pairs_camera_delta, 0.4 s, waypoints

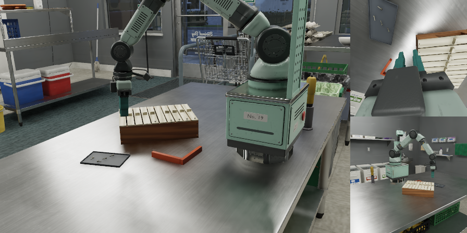R -189 -18 1260, -2 95 30, -24 -30 92, 24. Camera 513, -3 -95 -31

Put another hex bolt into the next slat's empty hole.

position x=-34 y=+10 z=-26 rotation rx=+0.9 ry=+31.2 rz=+8.6
